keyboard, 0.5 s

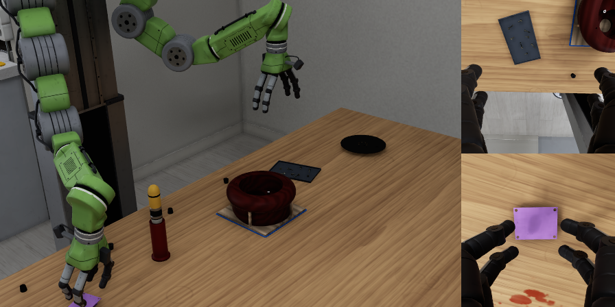R -355 826 1052, -20 98 8, 44 1 90, 52, tips 18 -34 146, 18 34 146, -18 34 146, -18 -34 146. L 111 626 1654, 0 100 0, -69 0 -72, 126, tips 18 74 147, 18 -74 147, -18 -74 147, -18 74 147. Base. Camera 883, -2 43 90, 100 4 0

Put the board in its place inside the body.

R> d5 f22 s4
